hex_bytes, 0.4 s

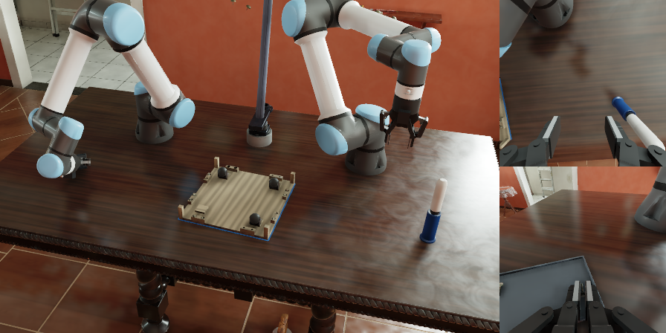R -616 1045 1573, -1 50 87, 100 0 1, 5. L 448 799 1325, 0 100 0, 94 0 -33, 56. Camera 1075, 0 56 83, 100 -1 0

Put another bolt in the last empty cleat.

9BD9CA6E37C6692833FFF80080080080080080058F
